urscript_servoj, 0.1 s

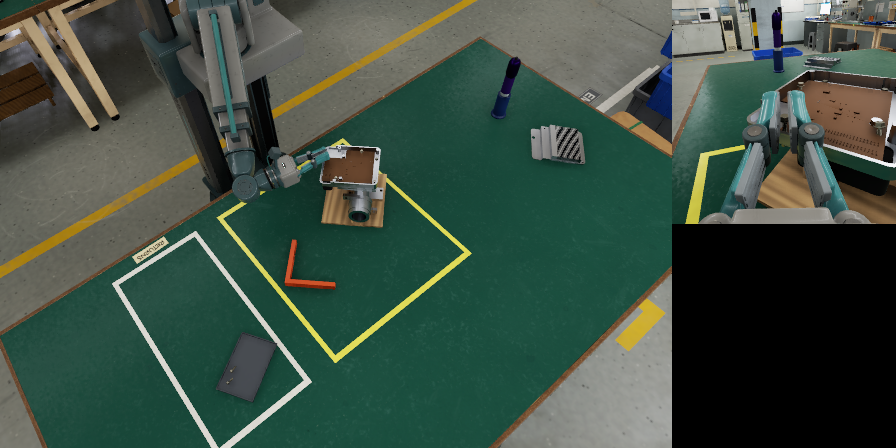R joints 27 62 33 33 90 -105 63, 520 4 145, 25 96 13, 97 -25 -1, 6. Torso joints 635. Base. Camera 1283 -489 1185, -45 31 -84, 62 78 -5
servoj([0.4793, 1.0820, 0.033, 0.033, 1.5791, -1.8271, 1.1030])
rq_move(239)
set_torso([0.635])
set_base([0.000, 0.000, 0.0000])

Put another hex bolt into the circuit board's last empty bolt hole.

rq_move(255)
